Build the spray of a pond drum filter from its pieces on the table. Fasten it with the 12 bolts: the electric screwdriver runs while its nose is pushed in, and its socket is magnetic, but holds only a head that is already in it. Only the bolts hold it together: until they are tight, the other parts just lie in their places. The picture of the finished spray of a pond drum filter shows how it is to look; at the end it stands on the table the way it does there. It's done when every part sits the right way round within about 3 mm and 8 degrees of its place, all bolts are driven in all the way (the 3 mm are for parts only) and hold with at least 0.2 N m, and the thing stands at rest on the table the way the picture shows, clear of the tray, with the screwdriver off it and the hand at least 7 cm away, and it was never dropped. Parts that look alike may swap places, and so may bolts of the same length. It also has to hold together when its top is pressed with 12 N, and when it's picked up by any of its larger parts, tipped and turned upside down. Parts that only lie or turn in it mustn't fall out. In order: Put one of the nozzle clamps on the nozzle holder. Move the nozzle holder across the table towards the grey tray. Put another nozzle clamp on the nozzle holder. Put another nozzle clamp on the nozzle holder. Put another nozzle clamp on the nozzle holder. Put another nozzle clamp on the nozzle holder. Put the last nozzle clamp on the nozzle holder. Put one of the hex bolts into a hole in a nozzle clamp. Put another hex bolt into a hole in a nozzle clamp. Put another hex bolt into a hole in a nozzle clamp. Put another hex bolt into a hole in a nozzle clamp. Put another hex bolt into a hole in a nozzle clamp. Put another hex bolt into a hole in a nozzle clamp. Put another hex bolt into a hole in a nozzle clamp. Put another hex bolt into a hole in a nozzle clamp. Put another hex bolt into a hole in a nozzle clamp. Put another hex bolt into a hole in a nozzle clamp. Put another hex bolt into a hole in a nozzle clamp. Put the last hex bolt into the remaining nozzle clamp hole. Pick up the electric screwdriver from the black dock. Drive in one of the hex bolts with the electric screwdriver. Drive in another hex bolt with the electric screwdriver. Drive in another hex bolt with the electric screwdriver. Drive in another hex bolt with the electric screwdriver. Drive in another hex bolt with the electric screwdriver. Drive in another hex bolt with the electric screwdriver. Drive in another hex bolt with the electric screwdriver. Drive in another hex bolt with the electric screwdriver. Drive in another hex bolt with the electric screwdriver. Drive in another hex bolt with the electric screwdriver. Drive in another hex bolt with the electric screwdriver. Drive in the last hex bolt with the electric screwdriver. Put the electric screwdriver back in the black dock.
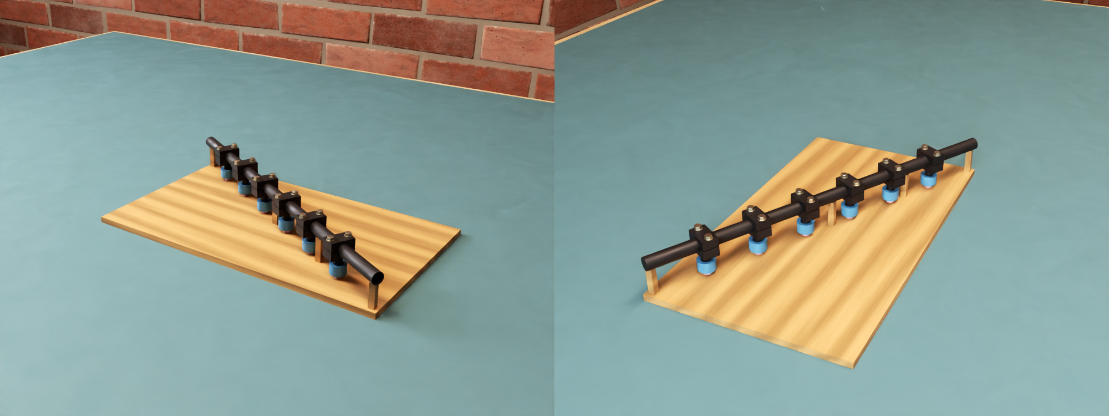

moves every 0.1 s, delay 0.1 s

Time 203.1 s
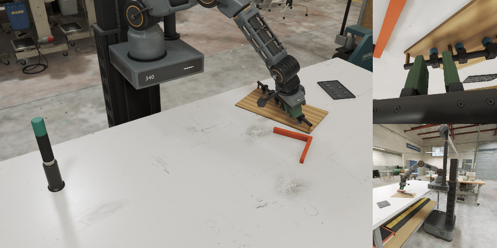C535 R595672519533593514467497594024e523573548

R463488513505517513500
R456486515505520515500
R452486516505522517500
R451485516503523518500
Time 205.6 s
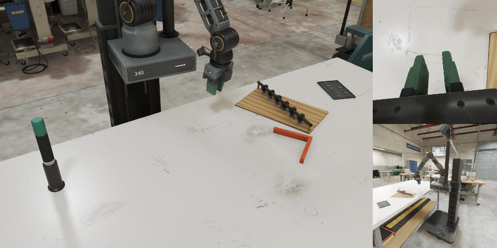C535 R523656532487598512569500573024e492542563

R492500494500502500500 B460502443
R491500494500502500500 B457502440
R493499496500502500500 B454503436
R493499496500502500500 B451503430
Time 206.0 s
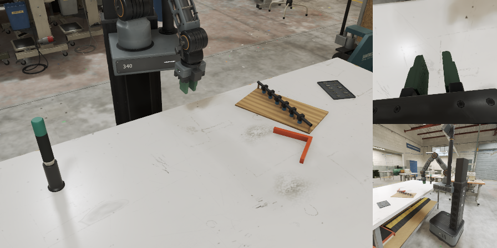C535 R499656535490598515583500556024e476542572

R492500496500502500500 B449504428
R493500498500502500500 B447504425
R494500498 B444504422
R496500499500501500500 B443504421
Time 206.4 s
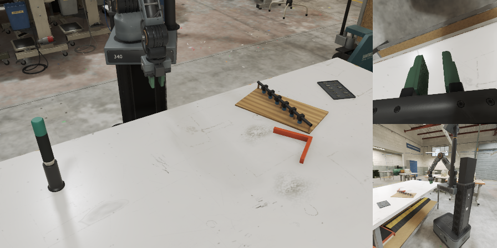C535 R470656546495598517594499533024e458542587

R497500500 B442505419
R496500499500501500500 B441505418
B441505418
B441505418
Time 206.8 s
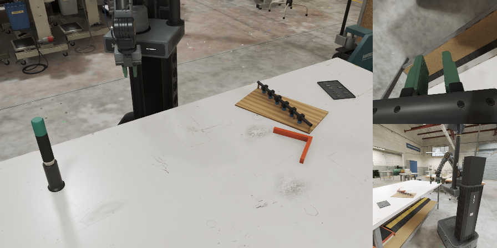C535 R444656568500598518600499507024e444542610

B442505419
B442505420
R502500500 B443505422
R503500499 B445504424
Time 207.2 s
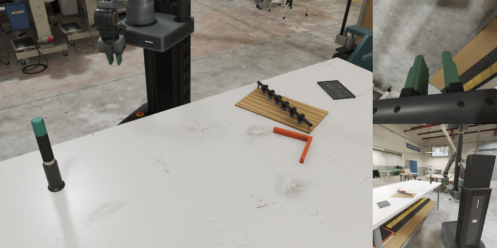C535 R427656595504598517598499482024e436542637

R504500499500499501500 B447504427
R504500498 B450504430
R505500498500499500500 B452504433
R506500497500498500500 B455503438
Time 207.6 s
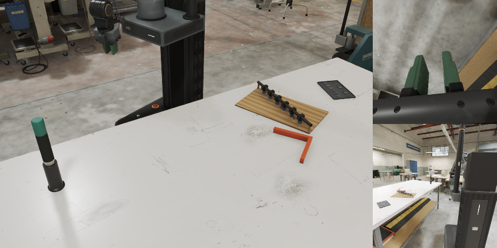C535 R419656622507598516592500461024e437542661

R507500496500498500500 B459503444
R507500494500498500500 B462503447
R506500495500498500500 B465503452
R508500495500498500500 B470502460
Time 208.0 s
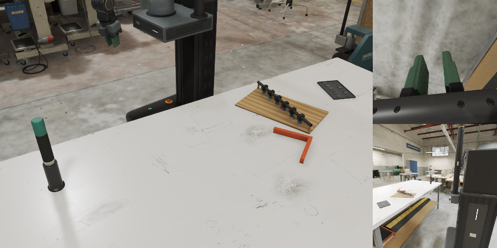C535 R418656642509598515585500448024e442542679

R509500493500497500500 B474502468
R509501491500497500500 B478501473
R509500493500497500500 B483501479
R508500493500497500500 B488501485
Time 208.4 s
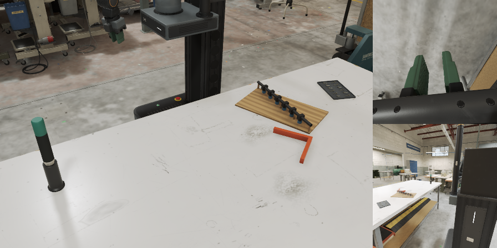C535 R422656652510598514582500442024e448542689

R507500493500497499500 B492501490
R507500493500498499500 B496501495
R507500494500498500500 B493501498
R505500496 B485501498
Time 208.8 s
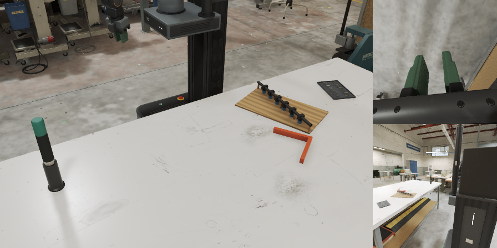C535 R426656653510598514583500444024e452542691

R505499499500499500500 B481501501
R505499498500499500500 B487501505
R503501496500498500500 B496501508
R502501496 B500501510
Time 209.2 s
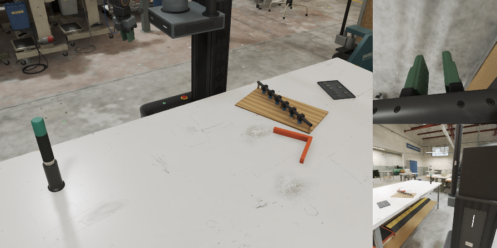C535 R434655655510598515584500445024e458542694

R503500498500499500500 B500501513
R505500498500499500500 B500501519
R507500495500498500500 B500501526
R508500494500497500500 B500501533
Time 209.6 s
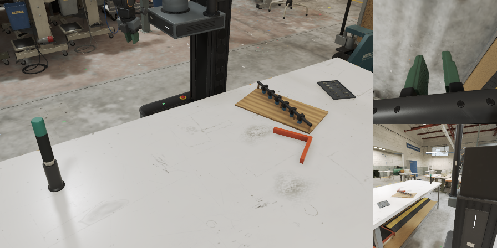C535 R440656650509598515587500451024e461542691

R510500495500497500500 B500501540
R511500495500497500500 B500501546
R510500495500497500500 B500501551
R509500496500497500500 B500501556
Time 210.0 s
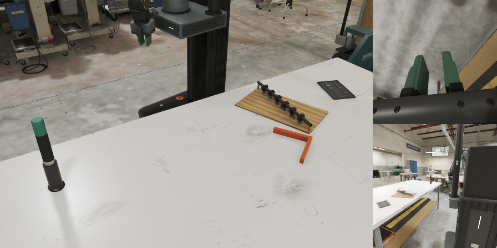C535 R457656641506598517595500467024e470542686

R508500497500498500500 B499501561
R508500497500498500500 B499501566
R509500498500498500500 B500501571
R508500499500498500500 B500501573
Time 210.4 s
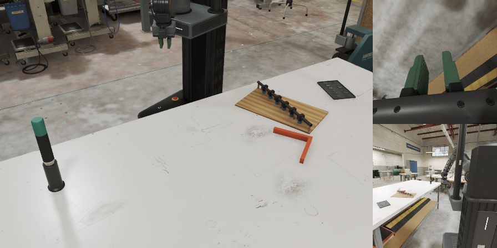C535 R481656634502598518599500490024e483543681

R506500499 B499501575
R505499500500499499500 B499501578
R506499500500498499500 B499501582
R505500500 B499501583
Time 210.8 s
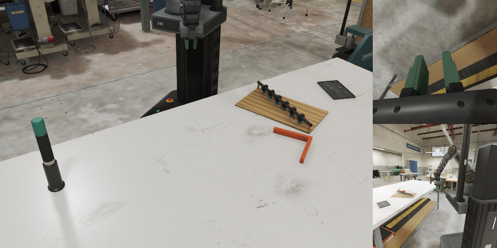C535 R509656633498598518599499515024e499543679

R504500501 B499501584
R502500500500499500500 B499501585
R501500500 B499501584
B499501583
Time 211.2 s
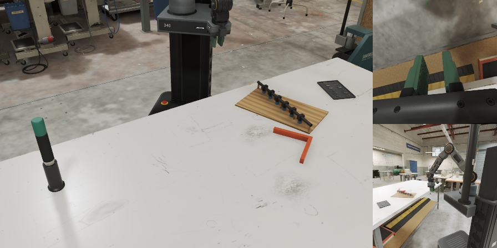C535 R535656639494598517592499538024e516543681

R499500500 B498502581
R498500499499501500500 B498502580
R498499499 B499502578
R498499499500501500500 B499502576
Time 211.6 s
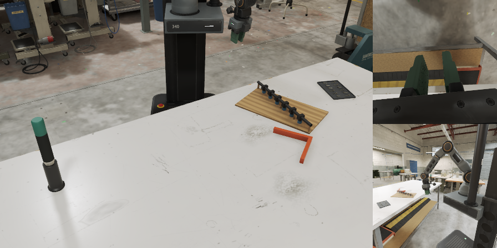C535 R562656653489599514578500562024e530543688

R497500498 B499502571
R495500496500501500500 B498502567
R495500495500502500500 B498502563
R495500495500502500500 B498502558
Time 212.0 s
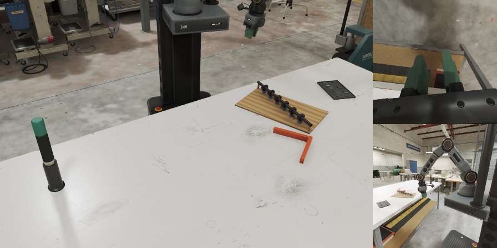C535 R578656667487598511564500577024e541543695

R495500495500502500500 B498502553
R494500494500502500500 B498502548
R494500493500502500500 B498502543
R495500493500503500500 B499502537
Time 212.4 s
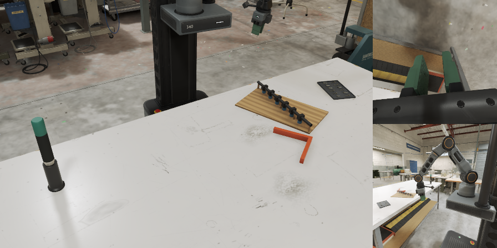C535 R587656678486598510554500584024e547542701

R494500492500503500500 B499502530
R494500491500503500500 B499503523
R493500490500503500500 B499503516
R493500491500503500500 B499503510
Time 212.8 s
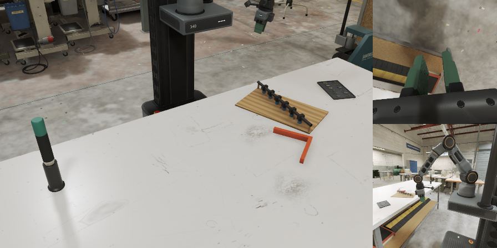C535 R590656682485598509551500586024e549542704

R493500491500503500500
R494500491500502500500
R496500493500502500500
R498500496
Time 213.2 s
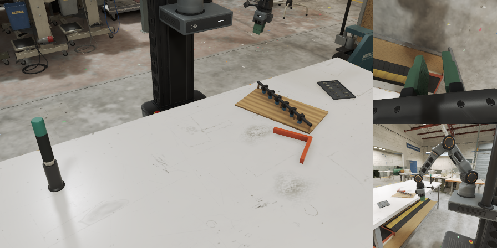C535 R588656679485598510553500585024e549542703

hold
hold
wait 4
B500500500
B503500500
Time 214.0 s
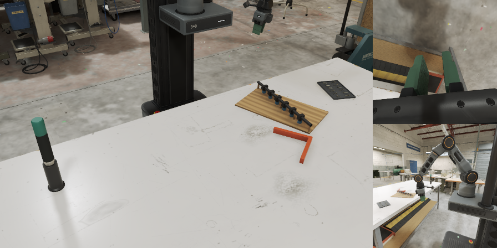C535 R588656678486598510554500584024e548542703

B510500500
B521500499
R500500498 B531500495
R498501495500501500500 B540499492
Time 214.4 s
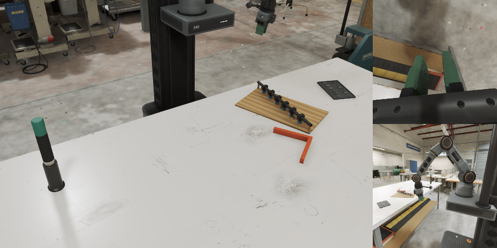C535 R592656675485599509552500585024e551542700

R497500495 B548499491
B555499493
B560498495
R500500501 B564498496
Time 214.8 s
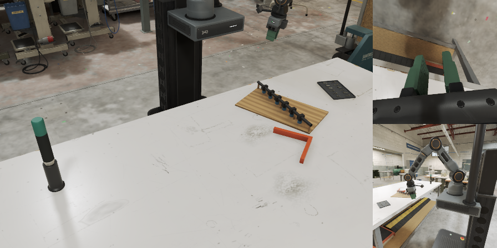C535 R602656654486599509553500584024e561542682

B567498498
R501500502 B567498499
R502500502500499500500 B566498500
R501500502 B564498502
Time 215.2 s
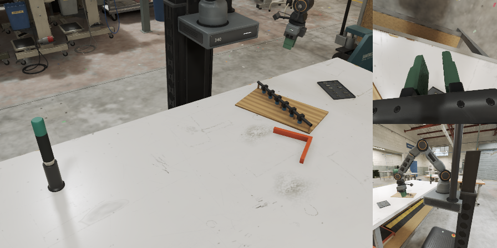C535 R617656629486599509554500584024e575542657

R501500502 B559499503
R501500502 B553499504
R501500502500499500500 B546499503
B537499503
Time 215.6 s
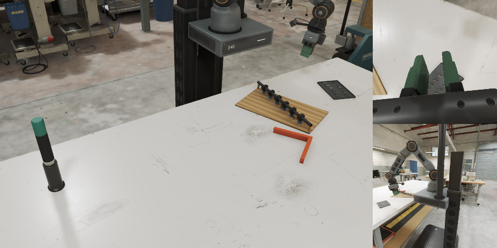C535 R630656608486599509553500585024e589542634

R500500501500500500500 B528499503
B518499503
B508499503
R499499500
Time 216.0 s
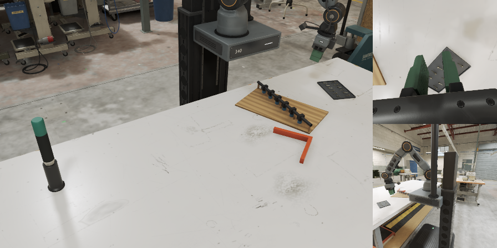C535 R636656599485598509552500585024e596542623

hold
R499500498500501500500
R499500498
R499500499
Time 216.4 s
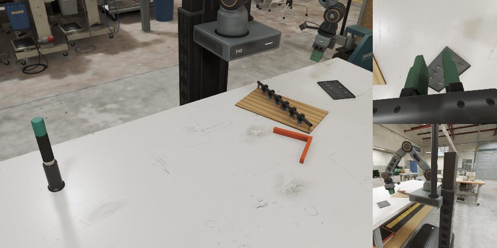C535 R636656599485598509553500585024e596542623

R499500499
hold
R500500500
hold
R500500500 B500500500
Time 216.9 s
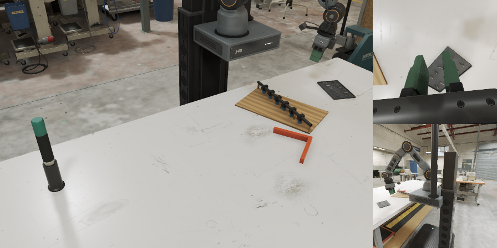C535 R635656599485598509553500585024e596542623

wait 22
R501499499500498500488
R505495497500494500500
R510491494500488499500
R516488491500481499500
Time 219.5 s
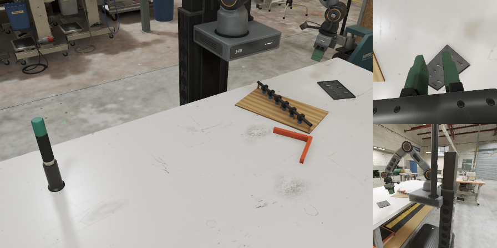C535 R637654598485599508547500588024e596542623

R521485488500476500500
R524483486500473500500
R524483486500473500500
R522484487500476500500
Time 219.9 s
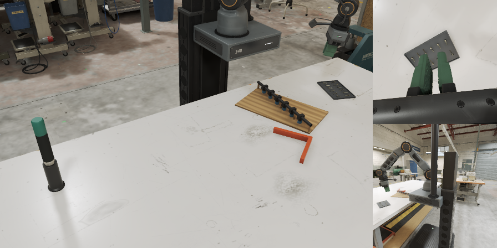C535 R646647592484599503512499599012e598543623

R518487489499480501500
R513491492499486501500
R508495495500491500500
R503498498
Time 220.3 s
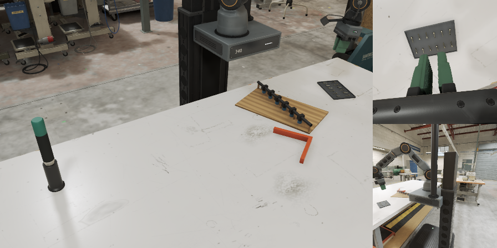C535 R653642588483598498485500599012e600546623

hold
hold
hold
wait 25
R501502499501500499500
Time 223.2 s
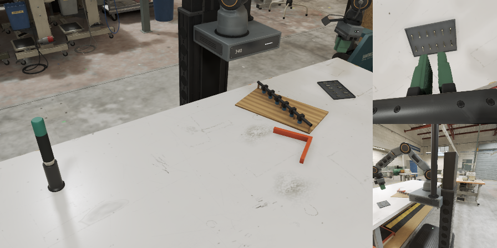C535 R654642588483599498483499599012e600546623

R502506498504499497500
R504511496508498493500
R507516495511498488500
R510523493513498484500
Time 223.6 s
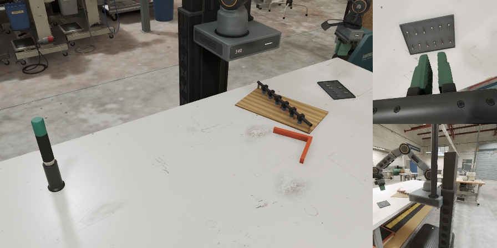C535 R655646587491599506481492598012e601547621

R512529491513499479500
R514533490510501476500
R514535489505505476500
R513536489500508479500
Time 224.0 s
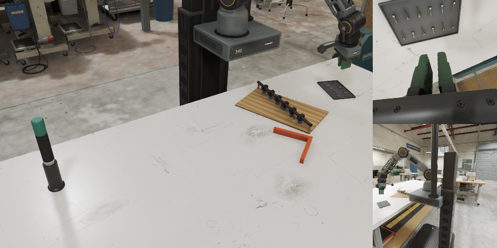C535 R661659583522595522477483596012e601553612

R512535489496510483500
R511532490493511488500
R509527491492510493500
R507521493493509497500
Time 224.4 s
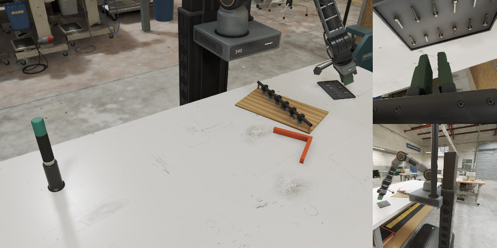C535 R666673578545589511489493599012e604561606

R505514496495506499500
R503508499497503499500
R501504500
R500502500500501500500
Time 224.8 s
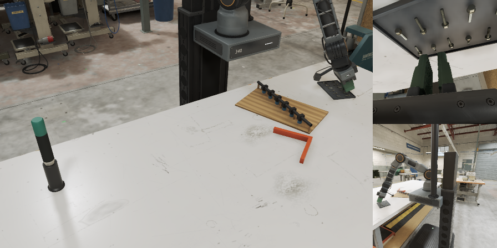C535 R668679577547588502496500600012e607565606

hold
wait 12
R500501500
R500503501
R500504502
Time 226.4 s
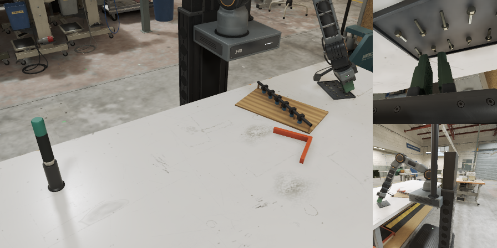C535 R668679577547588502497499600012e607566606

R500504502
R499504501
R500503500
R500503500
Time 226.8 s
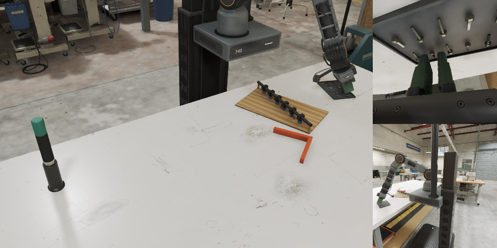C535 R668681577547588502497499600012e608567606

R500503500
R500503500
R500502500
R500500500
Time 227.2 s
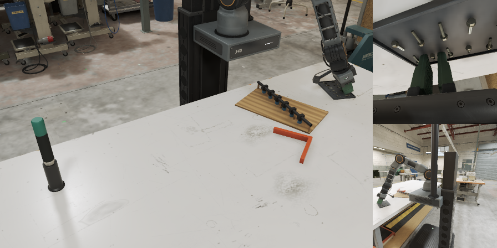C535 R668682577547588502497500600012e608567605

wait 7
R500500500500500500488
hold
hold
hold
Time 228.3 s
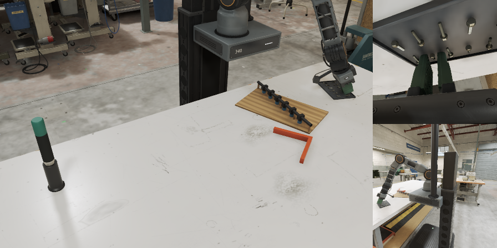C535 R668682577547588502497499600008e608567606

hold
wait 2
R499496500
R499490501
R500487501
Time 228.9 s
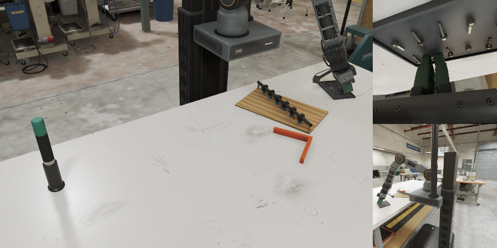C535 R668681577547588502497499600006e608567606

R501487500
R500492500
hold
hold
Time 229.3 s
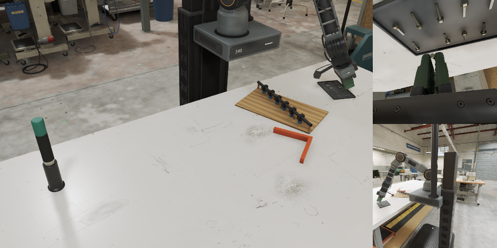C535 R668676577547588502497500600006e606563607

hold
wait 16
R497499499500500502500
R492499497500499504500
R485499495499498507500
